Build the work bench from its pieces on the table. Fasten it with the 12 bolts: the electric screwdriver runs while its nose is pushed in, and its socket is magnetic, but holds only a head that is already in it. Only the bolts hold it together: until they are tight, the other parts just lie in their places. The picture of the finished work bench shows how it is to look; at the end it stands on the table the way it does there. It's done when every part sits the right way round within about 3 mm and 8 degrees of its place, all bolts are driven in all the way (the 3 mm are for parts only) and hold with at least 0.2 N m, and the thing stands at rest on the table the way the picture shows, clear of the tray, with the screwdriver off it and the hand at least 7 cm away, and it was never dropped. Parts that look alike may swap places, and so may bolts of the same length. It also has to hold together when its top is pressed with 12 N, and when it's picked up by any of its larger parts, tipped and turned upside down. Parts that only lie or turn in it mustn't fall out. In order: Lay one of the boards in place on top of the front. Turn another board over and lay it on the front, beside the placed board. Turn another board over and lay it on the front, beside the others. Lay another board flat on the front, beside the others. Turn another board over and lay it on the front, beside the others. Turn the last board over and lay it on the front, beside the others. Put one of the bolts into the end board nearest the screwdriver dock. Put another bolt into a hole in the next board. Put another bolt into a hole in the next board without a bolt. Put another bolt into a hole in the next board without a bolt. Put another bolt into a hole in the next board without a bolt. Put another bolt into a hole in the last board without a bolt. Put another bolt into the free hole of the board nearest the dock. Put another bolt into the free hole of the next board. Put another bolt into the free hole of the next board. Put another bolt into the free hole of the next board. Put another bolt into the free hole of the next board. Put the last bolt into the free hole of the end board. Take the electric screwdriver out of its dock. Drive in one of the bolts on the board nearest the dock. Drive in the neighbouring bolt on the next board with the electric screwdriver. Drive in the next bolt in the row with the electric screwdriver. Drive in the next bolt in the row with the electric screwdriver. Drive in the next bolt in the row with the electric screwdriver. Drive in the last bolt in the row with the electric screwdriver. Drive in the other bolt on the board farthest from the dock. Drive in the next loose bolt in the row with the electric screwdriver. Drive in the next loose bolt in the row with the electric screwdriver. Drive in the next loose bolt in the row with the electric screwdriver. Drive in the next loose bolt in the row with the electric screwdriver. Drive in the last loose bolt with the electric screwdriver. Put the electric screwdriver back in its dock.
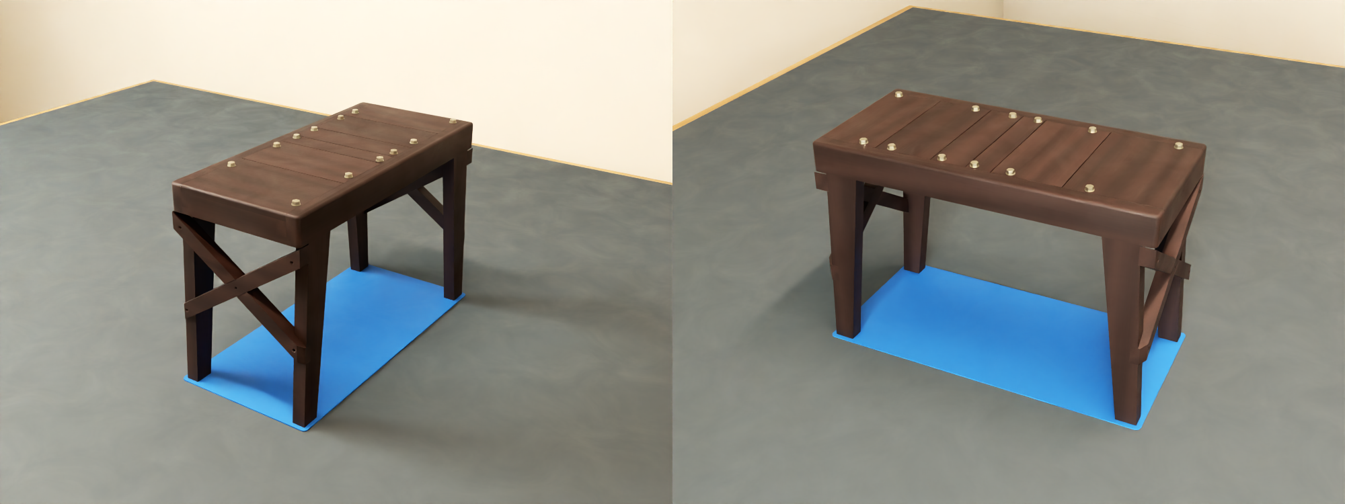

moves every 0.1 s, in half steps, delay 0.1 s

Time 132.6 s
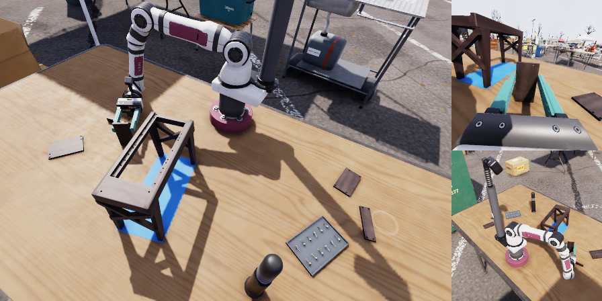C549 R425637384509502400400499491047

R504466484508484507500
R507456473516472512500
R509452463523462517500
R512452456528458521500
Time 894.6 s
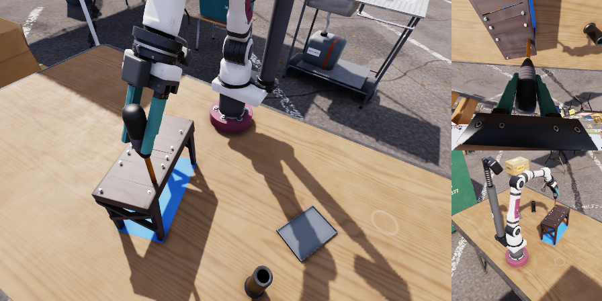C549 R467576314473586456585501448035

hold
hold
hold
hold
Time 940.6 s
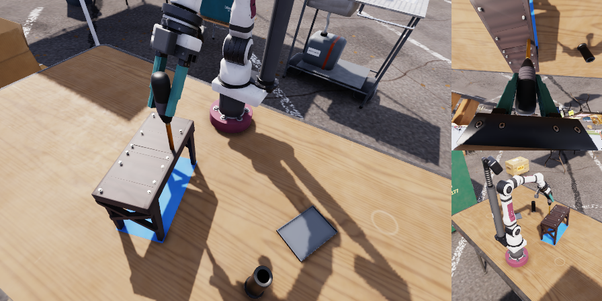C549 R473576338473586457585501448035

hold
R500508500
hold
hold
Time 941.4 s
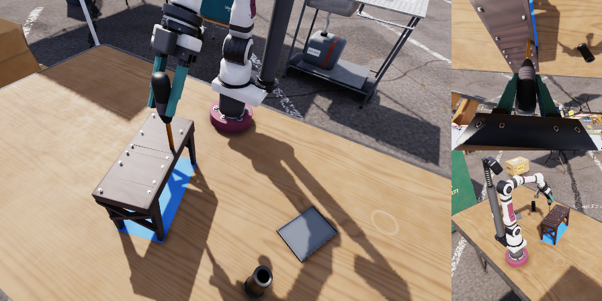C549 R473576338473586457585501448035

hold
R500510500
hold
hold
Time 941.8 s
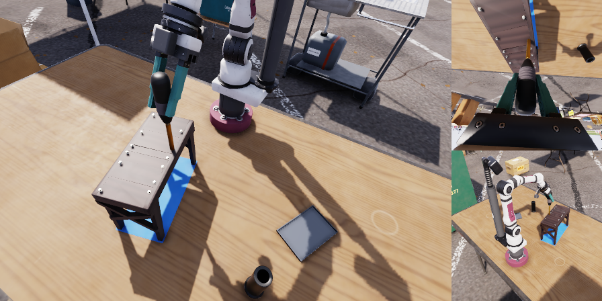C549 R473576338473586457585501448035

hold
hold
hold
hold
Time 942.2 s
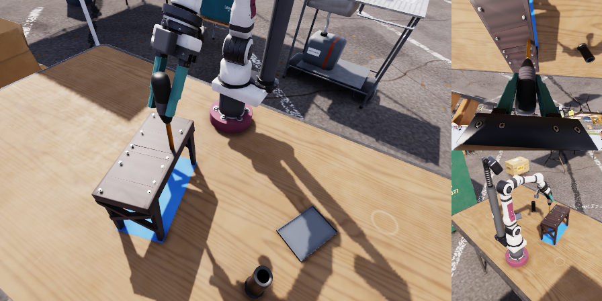C549 R473576338473586457585501448035

hold
hold
hold
hold
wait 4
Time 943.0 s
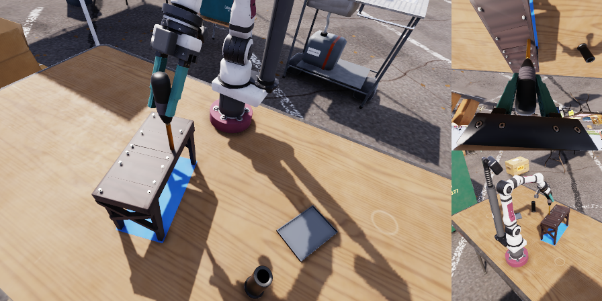C549 R473576338473586457585501448035

hold
R500508500
R500504500
R499500498
R500496500
R500494500
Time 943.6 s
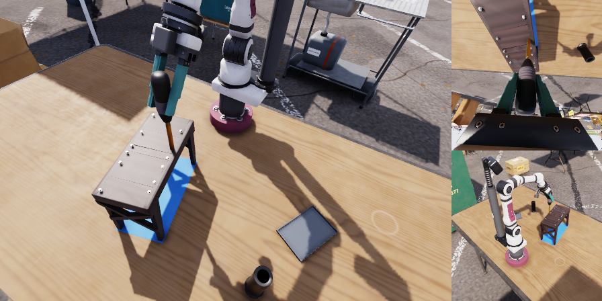C549 R473575338473586457585501448035

R500494500
R500488500
R501482506
R504482519
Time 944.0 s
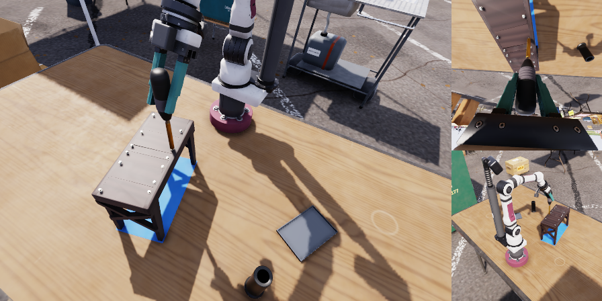C549 R473573339473586457585501448035

R510486545
R515492563
R515496558
R510500545
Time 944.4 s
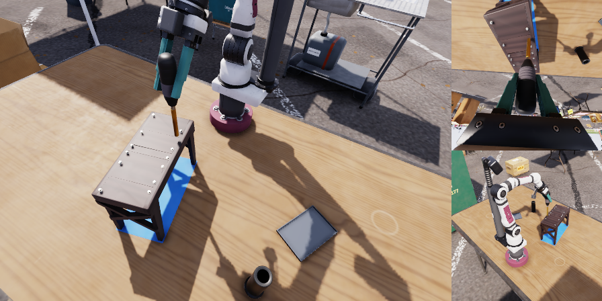C549 R476571349473586456586501448035

R504500523
R501500506
hold
hold
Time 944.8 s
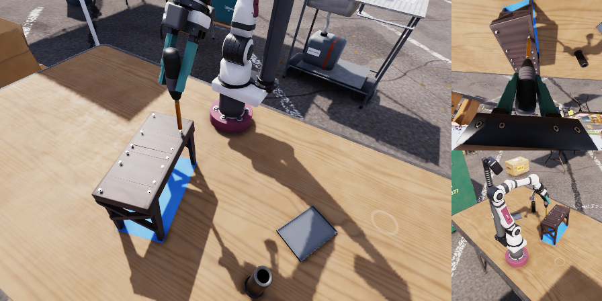C549 R477572353473586457585501448035

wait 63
R501500502
R501502502
R501506502
R501508502
R501508502
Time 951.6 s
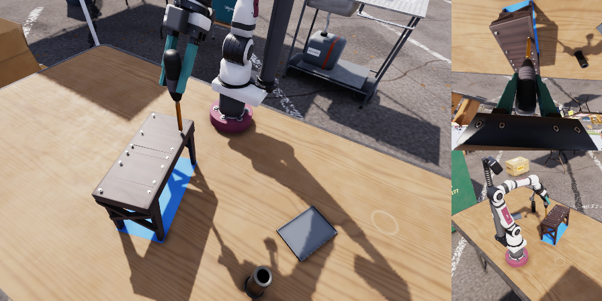C549 R477573353473586457585501448035

R501508502
R500510500
R500512500
R500512500
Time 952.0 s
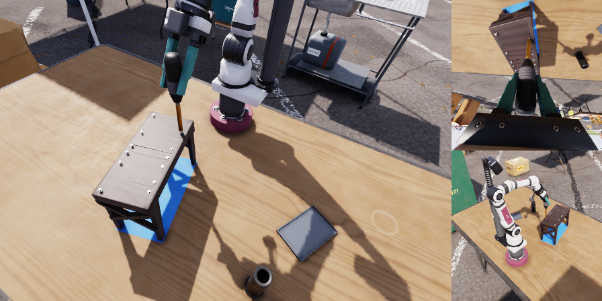C549 R477574353473586457585501448035

R500512500
R500512500
hold
hold
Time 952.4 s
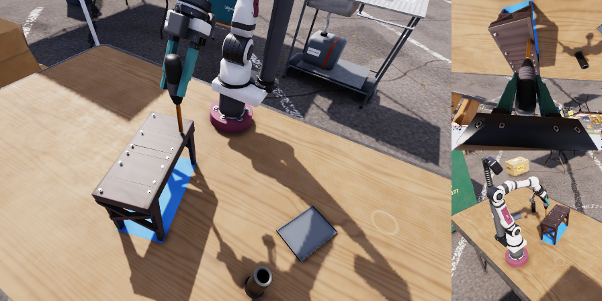C549 R477575353473586457585501448035

hold
R501510502
hold
R500510500
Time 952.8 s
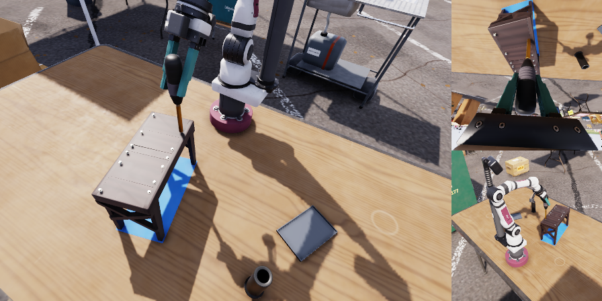C549 R477575353473586456585501448035

hold
hold
R498510501
hold
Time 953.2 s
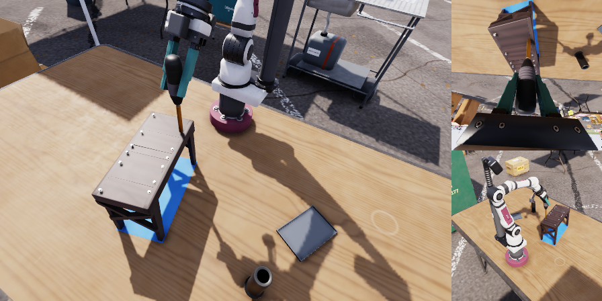C549 R477575353473586457585501448035

R500510500
hold
R500510500
hold
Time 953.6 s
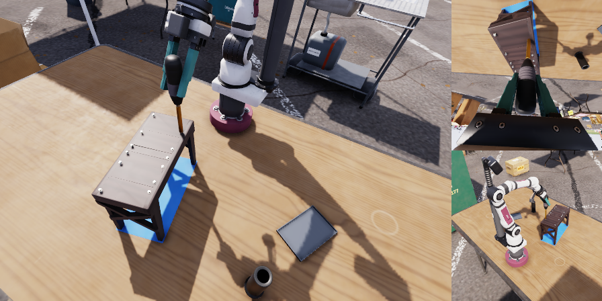C549 R477575353473586457585501448035

R500510500
hold
hold
hold
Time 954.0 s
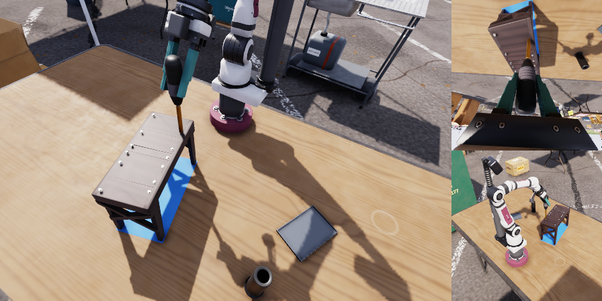C549 R477575353473586457585501448035

hold
hold
hold
hold
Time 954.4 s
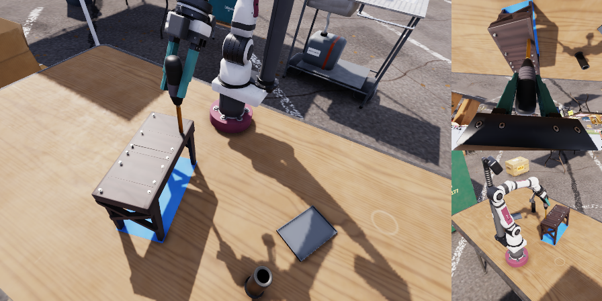C549 R477576353473586457585501448035

hold
hold
hold
hold
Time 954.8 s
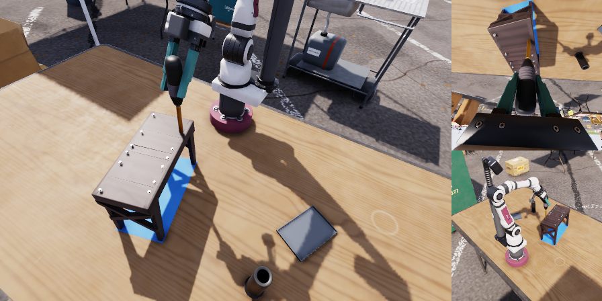C549 R477576353473586457585501448035

hold
hold
hold
hold
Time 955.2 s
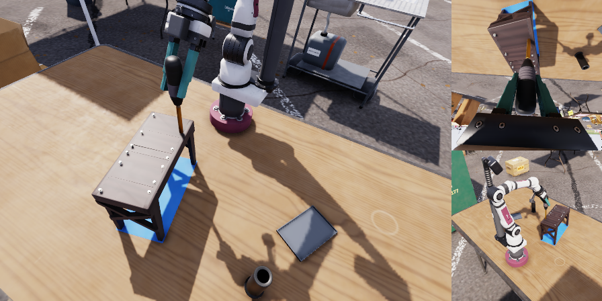C549 R477576353473586457585501448035

R501508502
hold
R500508500
hold
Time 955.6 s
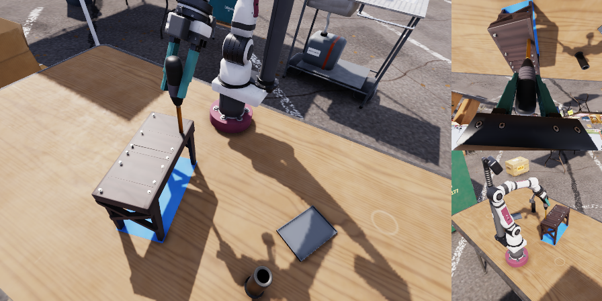C549 R477576353473586456585501448035

hold
hold
hold
hold
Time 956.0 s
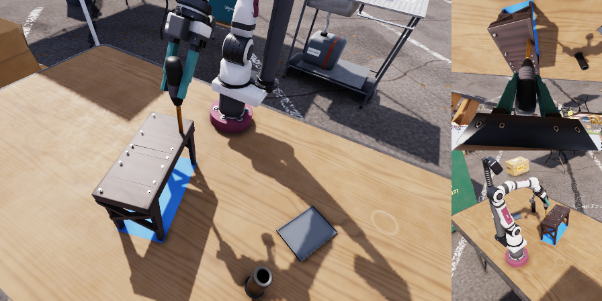C549 R477576353473586456586501449035

R498508501
hold
R500508500
hold
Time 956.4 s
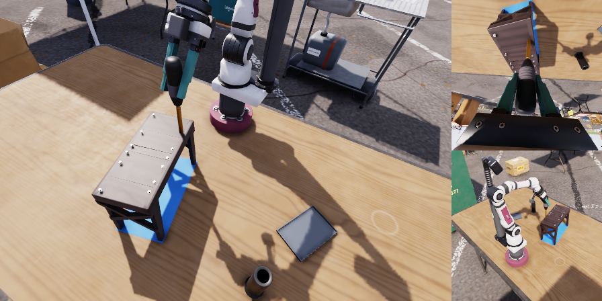C549 R477576353473586457585501448035

hold
R500510500
hold
hold
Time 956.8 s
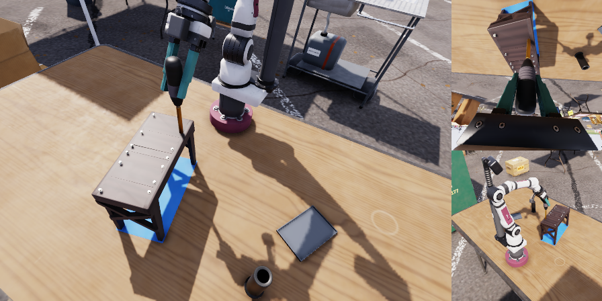C549 R477576353473586457585501448035

hold
hold
hold
hold
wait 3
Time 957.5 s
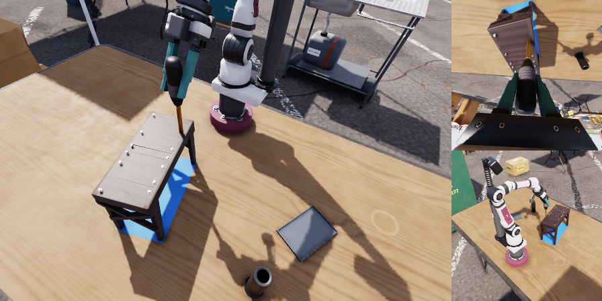C549 R477576353473586457585501448035

hold
hold
hold
hold
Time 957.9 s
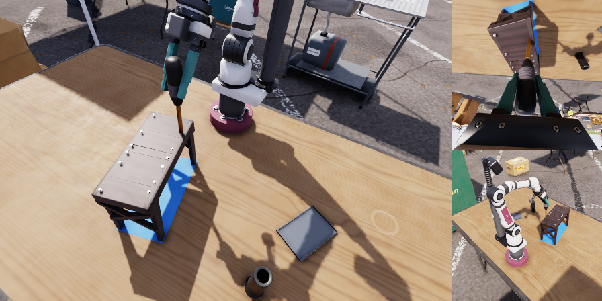C549 R477576353473586457585501448035

hold
hold
hold
hold
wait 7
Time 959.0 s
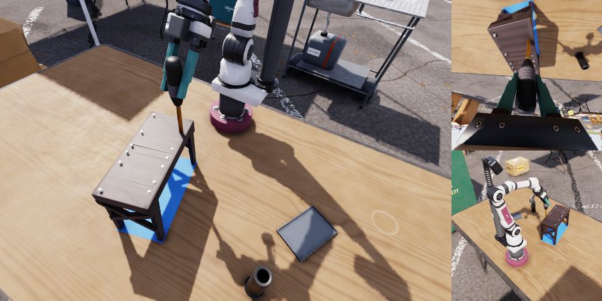C549 R477576353473586457585501448035

hold
hold
hold
hold
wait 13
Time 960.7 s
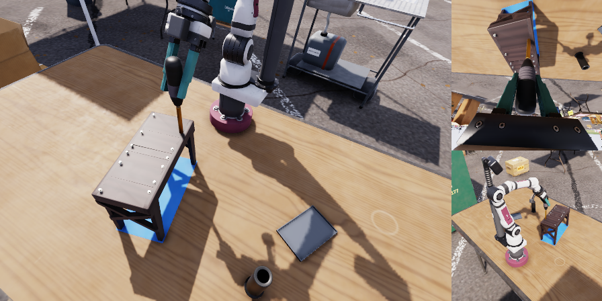C549 R477576353473586457585501448035

hold
hold
hold
hold
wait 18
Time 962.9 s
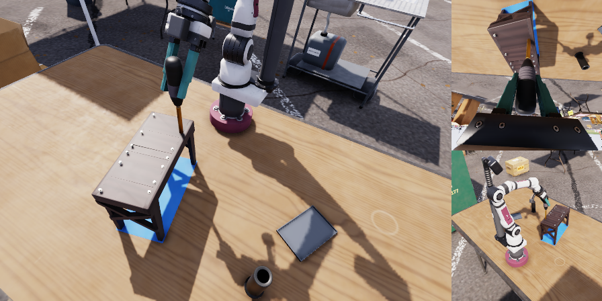C549 R477576353473586457585501448035

hold
hold
R500508500
R498504501
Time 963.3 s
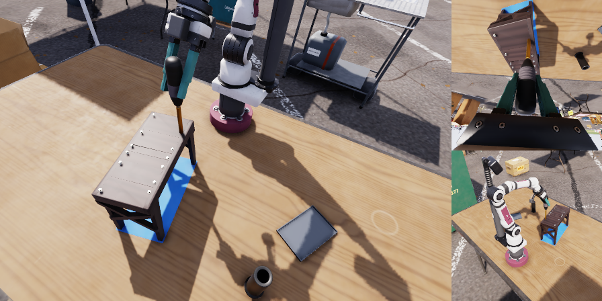C549 R477576353473586457585501448035

R498500501
R500494500
R500492500
R498492501
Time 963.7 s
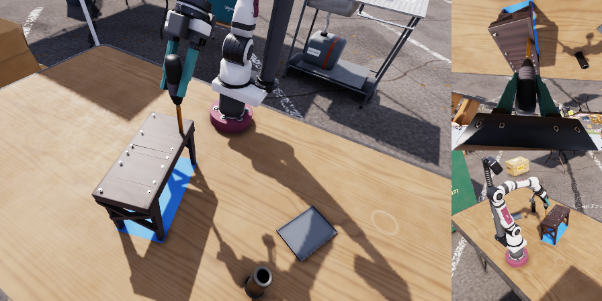C549 R477575353473586457585501448035

R496486505
R491482508
R476484518
R453490534
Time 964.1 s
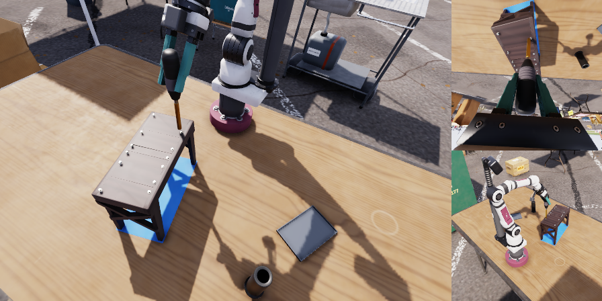C549 R475572355473586457586501448035

R434494545
R425498550
R432500546
R447498537
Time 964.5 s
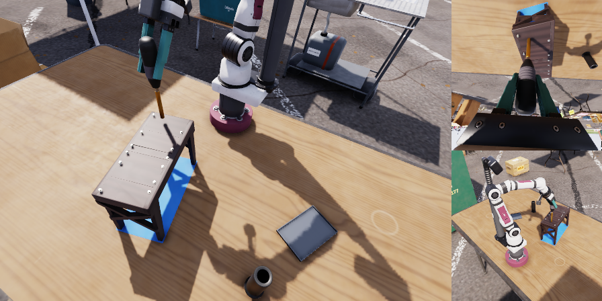C549 R460572365474586456586500448035

R471498521
R489500509
hold
hold
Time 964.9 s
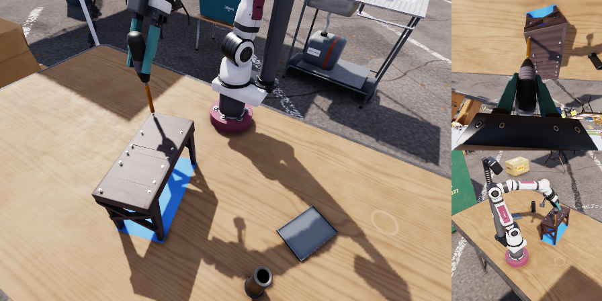C549 R456572368473586457585501448035

hold
R500498500
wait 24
R500500500
R502504499
R503506498
R503508501
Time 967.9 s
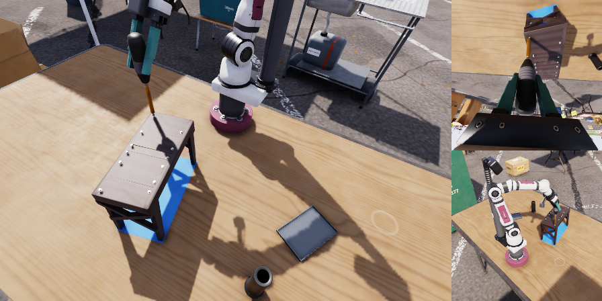C549 R456572368473586457585501448035

R500508500
R500508500
R500512500
R500512500
